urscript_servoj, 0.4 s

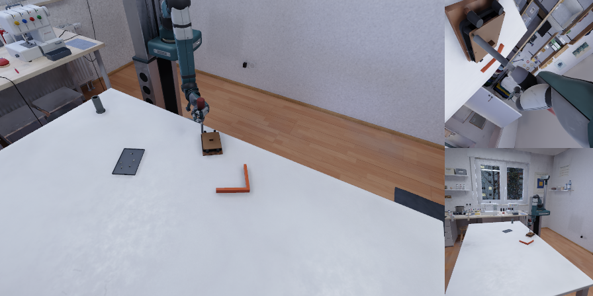R joints 44 57 116 -85 -86, 483 -455 159, 16 -99 -2, 99 15 8, 0, tips 35 64 103, 20 39 66, 5 39 65. Torso joints 641. Base. Camera 942 -1101 780, -31 63 -71, 89 46 2
servoj([0.7699, 0.9942, 2.0221, -1.4785, -1.4999])
rq_move(255)
set_thumb([0.035, 0.064, 0.103])
set_index([0.020, 0.039, 0.066])
set_middle([0.005, 0.039, 0.065])
set_torso([0.641])
set_base([0.000, 0.000, 0.0000])

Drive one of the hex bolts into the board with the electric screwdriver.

servoj([0.7699, 1.0000, 2.0176, -1.4771, -1.4991])
set_thumb([0.034, 0.066, 0.102])
set_index([0.021, 0.047, 0.058])
set_middle([0.006, 0.047, 0.057])
set_base([0.000, 0.000, -0.0002])
